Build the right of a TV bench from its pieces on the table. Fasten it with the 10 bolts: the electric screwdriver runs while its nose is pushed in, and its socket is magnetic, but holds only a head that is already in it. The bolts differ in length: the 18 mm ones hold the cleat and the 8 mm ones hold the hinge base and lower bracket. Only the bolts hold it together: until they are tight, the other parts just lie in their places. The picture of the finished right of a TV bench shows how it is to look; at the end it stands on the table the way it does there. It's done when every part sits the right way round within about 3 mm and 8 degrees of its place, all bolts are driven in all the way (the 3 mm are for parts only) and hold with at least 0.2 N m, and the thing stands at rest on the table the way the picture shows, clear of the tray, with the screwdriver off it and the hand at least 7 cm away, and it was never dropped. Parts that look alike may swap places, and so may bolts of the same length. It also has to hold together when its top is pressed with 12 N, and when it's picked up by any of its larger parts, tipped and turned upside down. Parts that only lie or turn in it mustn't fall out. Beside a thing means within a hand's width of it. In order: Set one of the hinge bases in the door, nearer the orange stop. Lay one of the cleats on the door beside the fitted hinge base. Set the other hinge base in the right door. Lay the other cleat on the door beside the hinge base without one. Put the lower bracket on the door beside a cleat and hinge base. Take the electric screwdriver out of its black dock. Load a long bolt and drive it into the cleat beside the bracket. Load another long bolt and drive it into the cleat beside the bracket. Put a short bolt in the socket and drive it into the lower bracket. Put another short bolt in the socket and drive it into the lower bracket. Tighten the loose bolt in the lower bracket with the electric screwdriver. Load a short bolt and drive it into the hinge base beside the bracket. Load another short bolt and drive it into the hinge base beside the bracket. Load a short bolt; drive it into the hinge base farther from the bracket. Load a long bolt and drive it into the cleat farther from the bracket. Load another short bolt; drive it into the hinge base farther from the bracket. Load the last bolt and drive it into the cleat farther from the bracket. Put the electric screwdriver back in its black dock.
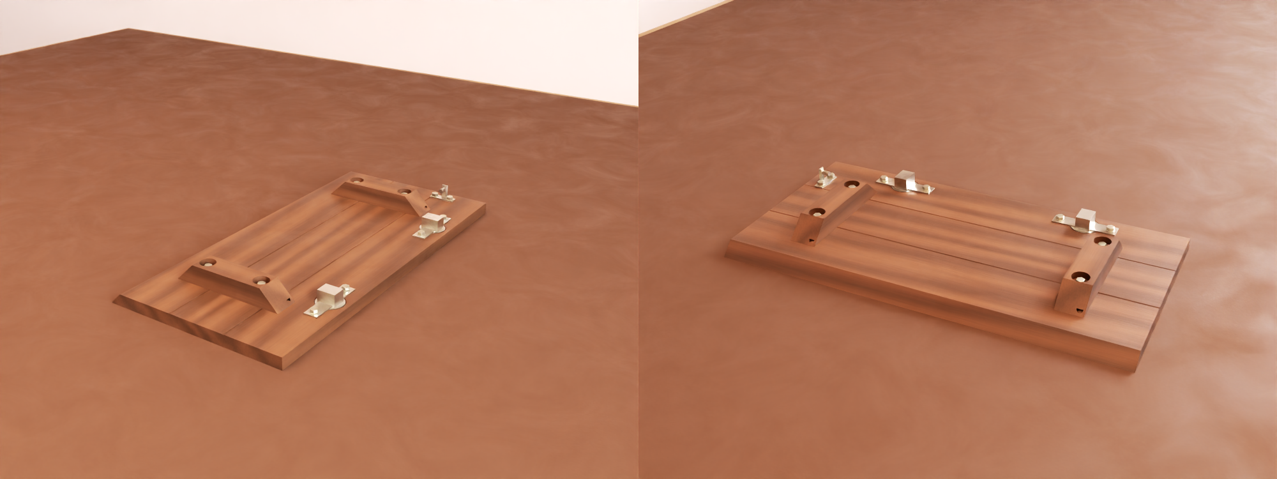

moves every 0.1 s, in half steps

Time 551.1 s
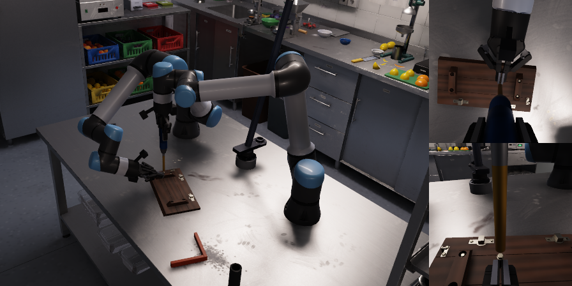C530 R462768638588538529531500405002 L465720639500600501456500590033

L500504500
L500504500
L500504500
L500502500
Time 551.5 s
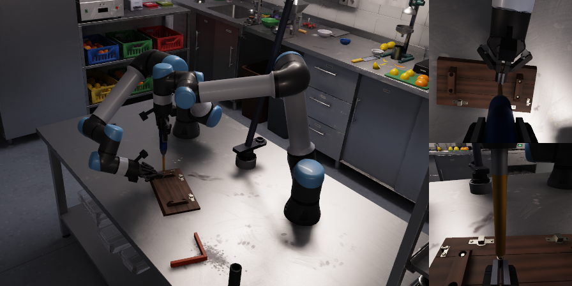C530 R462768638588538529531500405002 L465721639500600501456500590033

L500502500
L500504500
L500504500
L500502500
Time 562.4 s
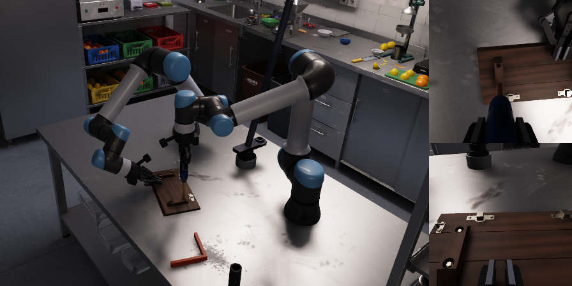C530 R460777638581553526531500405010 L488734608501600502473498596033

R500504500 L500504500
R500506500 L500508500
R500508500 L500510500
R500508500 L500510500
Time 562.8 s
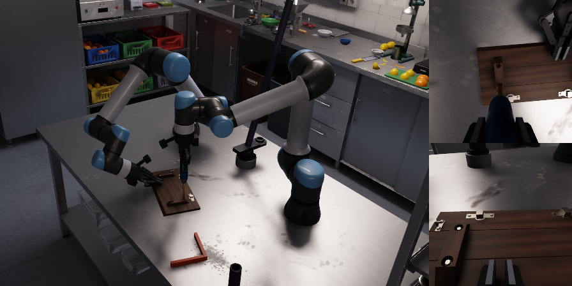C530 R460778638581553526531500405010 L488736608501600502473498596033

R500508500
R500508500
L501508498
hold
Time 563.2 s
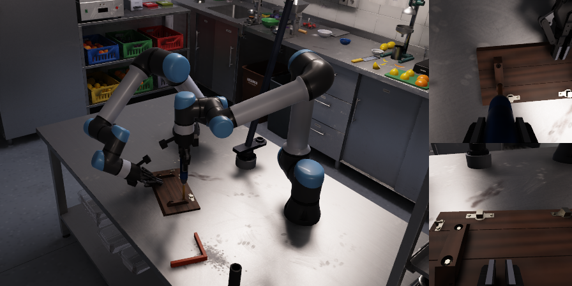C530 R460778637581552527531500405010 L488736608501600502473498596033

hold
L500508500
R500506500
hold
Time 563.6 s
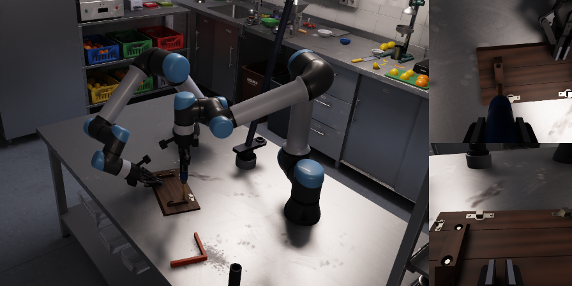C530 R460778637581552527531500405010 L488736608501600502473498596033

R500508500 L502508501
hold
hold
hold
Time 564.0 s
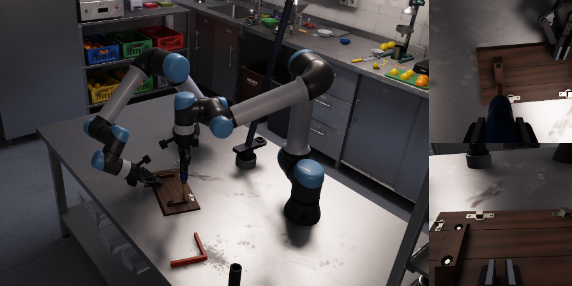C530 R460778637581552527531500405010 L488736608501600502473498596033

R500506500 L501508498
hold
R500508500 L500508500
hold
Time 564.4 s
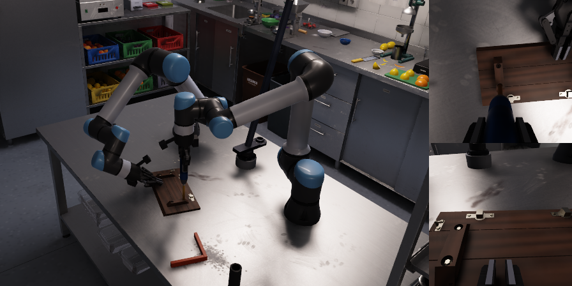C530 R460778637581552527531500405010 L488736608501600502473498596033

hold
L503508500
hold
hold
